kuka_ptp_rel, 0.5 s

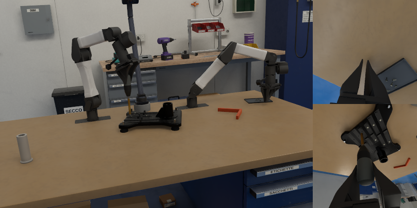R joints 46 -9 88 78 90 0, 243 -110 992, 28 29 -91, -72 69 0, 37. L joints -71 44 64 71 85 40, 242 687 797, 9 -1 -100, -94 -34 -8, 11. Camera 1686 -300 1251, -94 22 -26, 24 97 -6

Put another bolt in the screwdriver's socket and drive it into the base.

R: GRIP(27.3)
L: PTP_REL {A1 -9.81, A2 2.26, A3 -3.43, A4 2.06, A5 4.28, A6 -3.27}
